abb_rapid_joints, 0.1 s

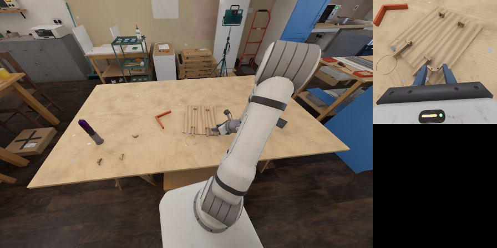R joints 43 28 135 94 40 25, 467 -189 49, 64 28 -72, 40 -91 0, 40. Torso joints 405. Base. Head -14 48. Camera 0 130 675, 65 -17 -74, -25 -97 0
MoveAbsJ [43.3,27.6,135.1,93.9,40.1,25.0], vmax, fine, tool0;
g_MoveTo 39.8;
Set_torso [405.0];
Set_base [0.0,0.0,0.0];
Set_head [-14.4,47.9];

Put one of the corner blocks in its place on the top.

MoveAbsJ [43.4,29.0,135.2,95.6,40.9,23.0], vmax, fine, tool0;
g_MoveTo 35.8;
